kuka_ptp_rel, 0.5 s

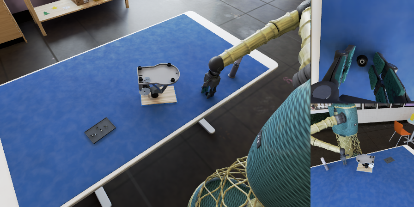R joints 105 93 38 128 -115 -62 -13, 406 -488 19, 0 1 -100, 82 -58 0, 41. Torso joints 729. Base. Camera 395 410 981, 23 -57 -79, -92 -38 0

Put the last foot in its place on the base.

PTP_REL {A1 0.04, A2 0.12, A3 0.06, A4 0.07, A5 0.01, A6 -0.12, A7 -0.07}
GRIP(10.6)
